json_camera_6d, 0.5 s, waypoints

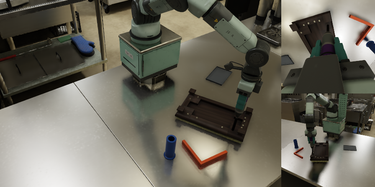R 393 37 1013, 0 77 64, -56 53 -64, 33. Camera 882, 0 -76 -65
{"arm": {"position": [0.393, 0.037, 1.013], "rotation": [0.832, 0.352, -0.429, -0.555, 0.535, -0.637], "gripper": 0.033}}

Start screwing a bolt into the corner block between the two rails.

{"arm": {"position": [0.393, 0.026, 1.001], "rotation": [0.851, 0.333, -0.407, -0.526, 0.547, -0.652], "gripper": 0.023}}
